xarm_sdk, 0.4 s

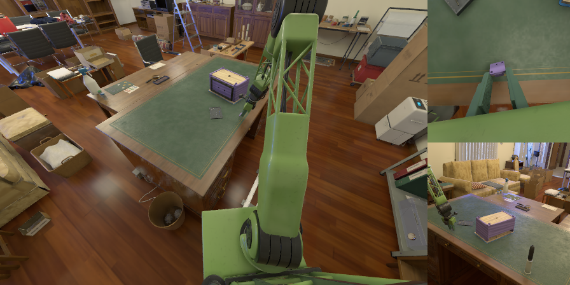R 860 -106 37, 18 25 -95, 90 -43 6, 28. Base. Head -5 50. Camera 17 188 737, 64 -6 -77, -9 -100 0
arm.set_servo_cartesian([860.1, -105.9, 36.8, 176.3, -17.7, 65.6])
arm.set_gripper_position(228)
base.move(0.0, 0.0, 0.0)
head.move(-5.0, 50.1)

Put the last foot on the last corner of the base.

arm.set_servo_cartesian([862.3, -101.8, 40.2, 175.6, -4.5, 70.0])
arm.set_gripper_position(0)
base.move(0.1, 0.0, 0.0)
